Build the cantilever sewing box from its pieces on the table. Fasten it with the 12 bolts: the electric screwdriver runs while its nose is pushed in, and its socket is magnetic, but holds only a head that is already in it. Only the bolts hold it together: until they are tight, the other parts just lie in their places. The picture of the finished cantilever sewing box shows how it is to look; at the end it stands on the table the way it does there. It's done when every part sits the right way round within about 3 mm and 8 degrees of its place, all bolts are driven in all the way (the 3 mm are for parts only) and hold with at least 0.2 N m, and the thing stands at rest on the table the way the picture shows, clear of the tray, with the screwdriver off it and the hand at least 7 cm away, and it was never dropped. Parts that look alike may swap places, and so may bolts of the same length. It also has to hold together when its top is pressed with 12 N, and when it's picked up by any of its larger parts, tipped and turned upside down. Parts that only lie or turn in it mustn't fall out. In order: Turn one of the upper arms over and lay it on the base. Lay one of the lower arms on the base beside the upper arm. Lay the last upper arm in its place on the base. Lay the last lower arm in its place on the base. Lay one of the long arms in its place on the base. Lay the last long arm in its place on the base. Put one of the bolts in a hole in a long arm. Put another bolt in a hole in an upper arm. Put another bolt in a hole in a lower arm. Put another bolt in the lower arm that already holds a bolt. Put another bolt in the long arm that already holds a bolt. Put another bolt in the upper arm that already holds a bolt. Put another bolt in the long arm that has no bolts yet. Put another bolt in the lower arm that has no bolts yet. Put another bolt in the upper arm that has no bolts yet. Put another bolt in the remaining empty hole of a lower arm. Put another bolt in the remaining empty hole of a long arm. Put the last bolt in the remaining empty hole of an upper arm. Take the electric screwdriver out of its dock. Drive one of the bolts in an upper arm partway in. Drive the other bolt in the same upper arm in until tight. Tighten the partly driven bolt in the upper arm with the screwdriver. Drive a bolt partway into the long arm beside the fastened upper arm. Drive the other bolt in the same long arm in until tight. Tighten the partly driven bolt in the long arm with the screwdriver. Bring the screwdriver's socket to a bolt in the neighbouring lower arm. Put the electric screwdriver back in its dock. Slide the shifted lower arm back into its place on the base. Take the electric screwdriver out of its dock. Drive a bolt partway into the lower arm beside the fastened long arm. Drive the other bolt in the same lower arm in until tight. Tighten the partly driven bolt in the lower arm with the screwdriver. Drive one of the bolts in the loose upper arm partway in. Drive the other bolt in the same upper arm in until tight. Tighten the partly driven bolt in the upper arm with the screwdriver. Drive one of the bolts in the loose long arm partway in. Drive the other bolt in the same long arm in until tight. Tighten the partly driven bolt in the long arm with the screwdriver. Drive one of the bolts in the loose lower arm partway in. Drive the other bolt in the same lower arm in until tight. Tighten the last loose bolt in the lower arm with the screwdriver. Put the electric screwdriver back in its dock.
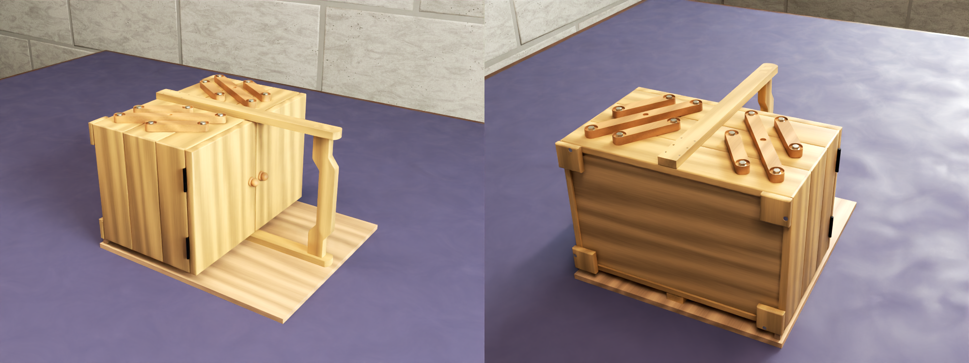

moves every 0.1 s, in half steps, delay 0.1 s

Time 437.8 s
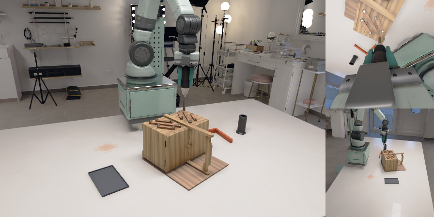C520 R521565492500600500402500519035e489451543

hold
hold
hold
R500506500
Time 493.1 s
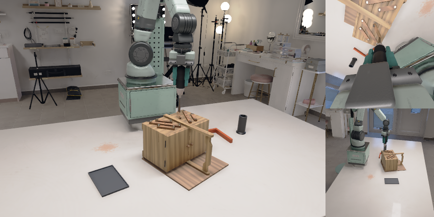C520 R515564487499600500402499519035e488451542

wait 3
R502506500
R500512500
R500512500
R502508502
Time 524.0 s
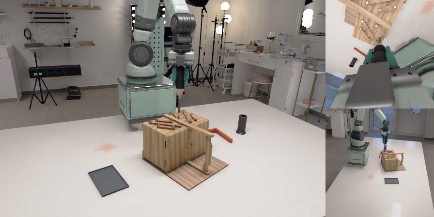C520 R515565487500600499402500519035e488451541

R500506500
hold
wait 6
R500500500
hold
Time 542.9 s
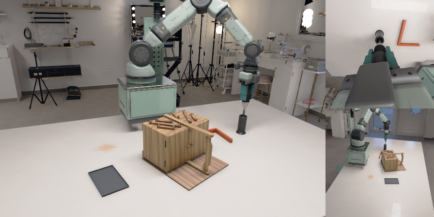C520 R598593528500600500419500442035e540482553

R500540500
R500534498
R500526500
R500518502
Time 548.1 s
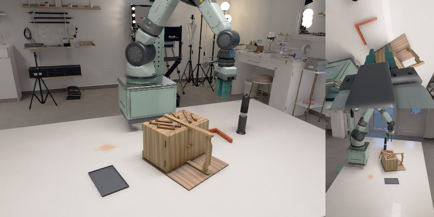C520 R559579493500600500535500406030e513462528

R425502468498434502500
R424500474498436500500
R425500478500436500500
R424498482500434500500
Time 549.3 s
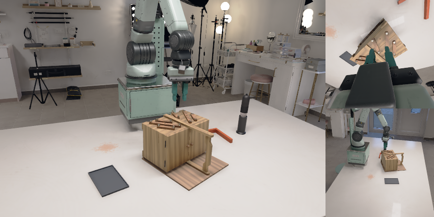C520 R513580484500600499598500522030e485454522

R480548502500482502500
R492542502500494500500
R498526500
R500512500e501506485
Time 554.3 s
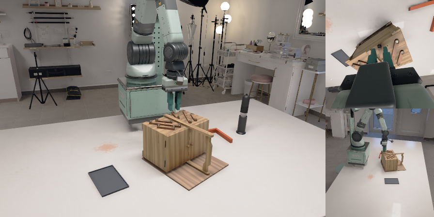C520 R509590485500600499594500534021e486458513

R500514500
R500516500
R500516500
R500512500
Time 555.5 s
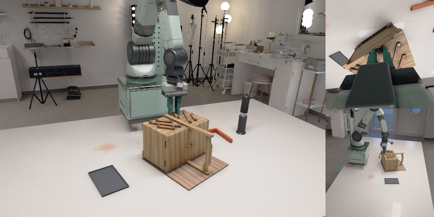C520 R509595485500600500594500534021e488460508

hold
hold
hold
hold
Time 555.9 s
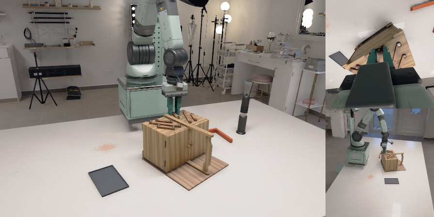C520 R509595485500600500594500534021e488460508

hold
R500502500500500500485
hold
hold
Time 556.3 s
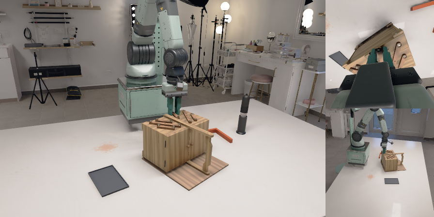C520 R509595485500600500594500534021e488460508

hold
R500502500
hold
hold
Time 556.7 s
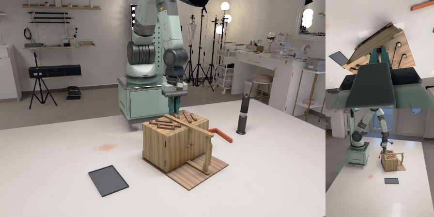C520 R509595485500600500594500534012e488461508

hold
hold
hold
hold
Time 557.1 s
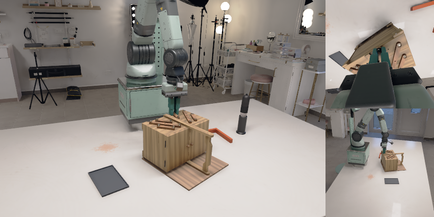C520 R509595485500600500594500534012e488461508

hold
R500500500
R500498500
R500494500
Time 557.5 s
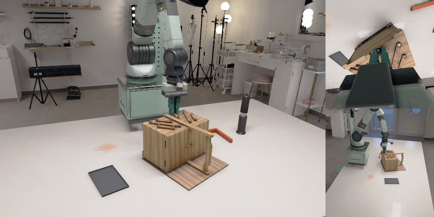C520 R509595485500600500594500534012e488461508

R500488500
R500488500
R504490499500502500500
R508494500500506500500
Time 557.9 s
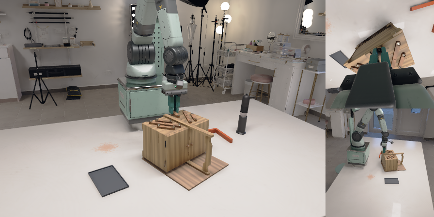C520 R509593485500600500594500534012e487459509

R512498499500512500500
R514500499500516500500
R516500500500516500500
R516500500500516500500
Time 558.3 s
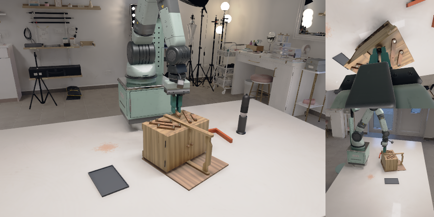C520 R512592484500600500597500525012e488459510

R516500500500516500500
R513500501500514500500
R508500500500508500500
R504500499500504500500
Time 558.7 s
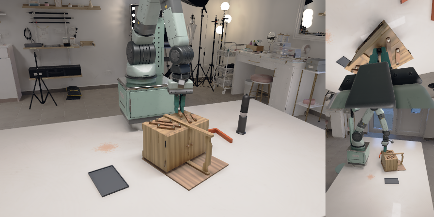C520 R515592485500600500599500515012e491460510

hold
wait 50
R500500502
R500502502
R500504502
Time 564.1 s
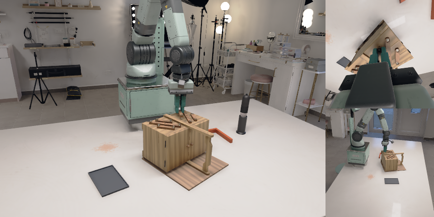C520 R515592485500600500599500514012e491460510

hold
hold
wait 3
R500502500
R500506500
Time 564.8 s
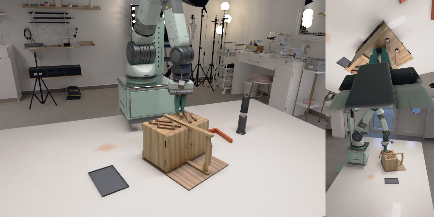C520 R515593485500600500599500514012e491460510

R498508500
R498508500
R500506500
R500506498
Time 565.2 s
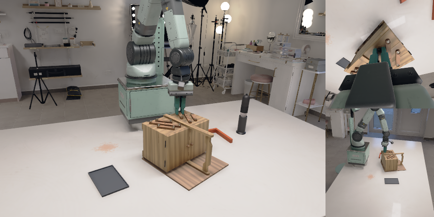C520 R515594485500600500599500514012e492461509

hold
hold
hold
hold
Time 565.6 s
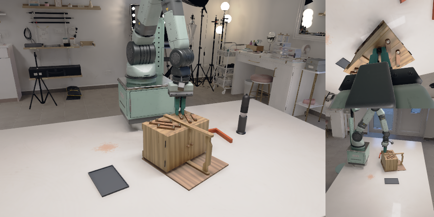C520 R515595485500600500599500514012e492461508

hold
hold
hold
hold
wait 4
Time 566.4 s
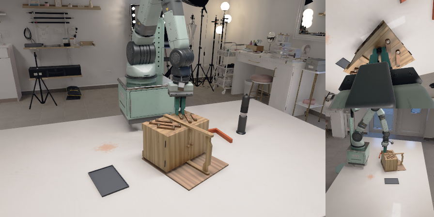C520 R515595485500600500599500514012e492461508

hold
hold
hold
hold
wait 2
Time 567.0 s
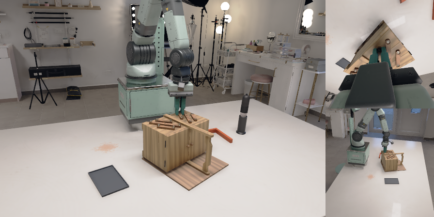C520 R515595485500600500599500514012e492461508

hold
hold
hold
hold
hold
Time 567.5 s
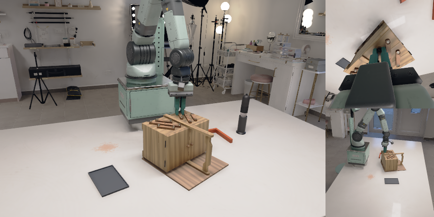C520 R515595485500600500599500514012e492461508

hold
hold
hold
hold
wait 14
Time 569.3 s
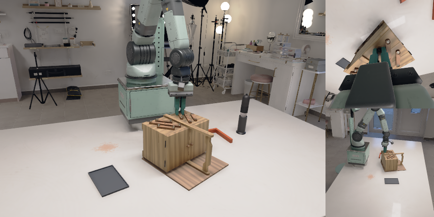C520 R515595485500600500599500514012e492461508

hold
hold
R498502500500500500514
R498502500500500500505
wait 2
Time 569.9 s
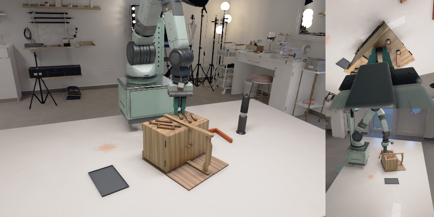C520 R515595485500600500599500514017e492461508

R502498500
R502496500
R502490500
R500486500
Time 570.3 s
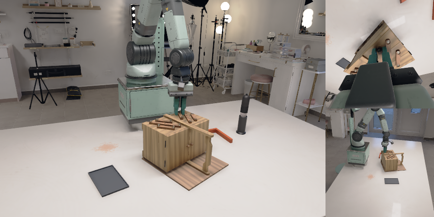C520 R515594485500600500599500514017e492461508

R498480500
R500478500
R500478500500500500517
R500482498
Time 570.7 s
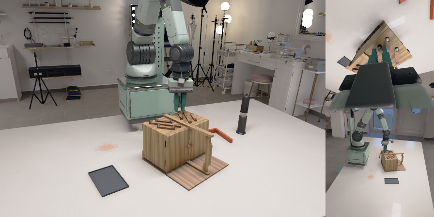C520 R515590485500600500599500514017e490459511

R500486498
R500492500
R500496500
hold
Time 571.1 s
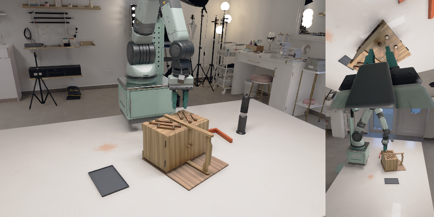C520 R515588485500600500599500514034e488458514

hold
hold
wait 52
R504496499
R508490500500504500500
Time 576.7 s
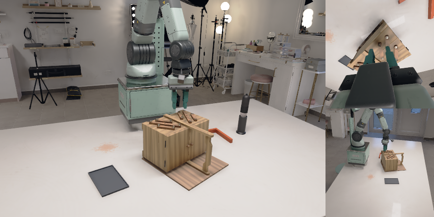C520 R515588485500600500599500514034e488458514

R520480500500514500532
R543466501500528500500
R564462500500542500500
R581472504500550500500
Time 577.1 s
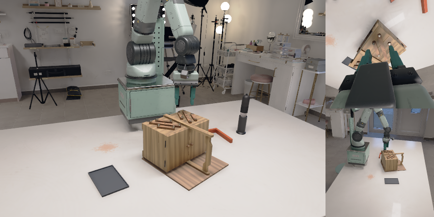C520 R521582485500600500600500499059e488456517

R588488509500554500500
R592496516500556500500
R593500522500558500500
R592502527500556500500
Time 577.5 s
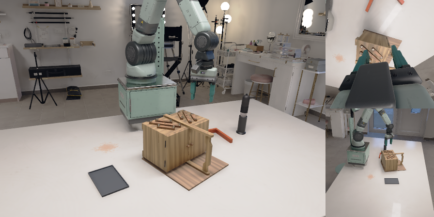C520 R540579487500600500592500460066e497458519

R593502532500558500500
R591502539500556500500e559518526
R591502547500556500500
R592500553500558498500
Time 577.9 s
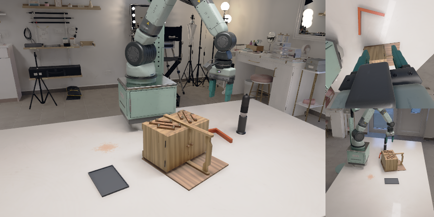C520 R560580494499600500567500426066e509462522

R591500558500558498500
R588500564500556500500
R585502569500556500500
R583502578500556500500
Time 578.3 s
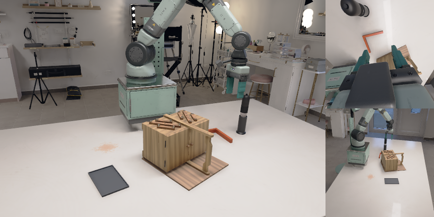C520 R579580507500600499532500405066e521467530

R578500581500556500500
R568500577500550498500
R556500565500542498500
R534500542500526500500e520514533
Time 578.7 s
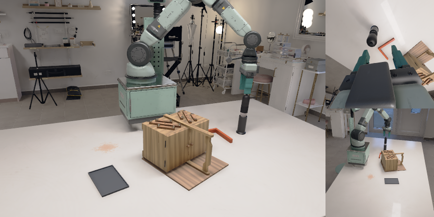C520 R595580524500600499493499400066e531472540

R517500521502512500500
hold
hold
hold
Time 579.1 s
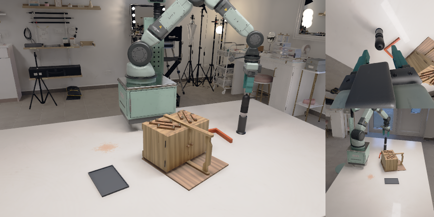C520 R598580528500600500484500401066e533474545

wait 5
R500500502
R500500502498500500490
R500504500
R500510498
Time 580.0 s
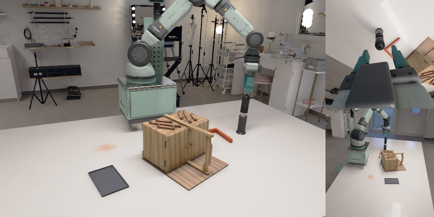C520 R598580528500600499485499401066e533474545

R499520496
R500532498
R502544498
R502552500
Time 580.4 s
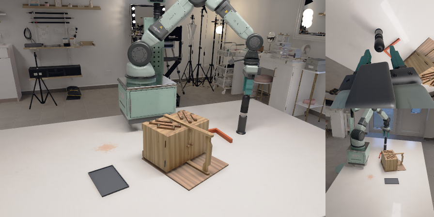C520 R598584527500600499485499401056e535476544

R500558500
R498560500
R498556500
R500546500
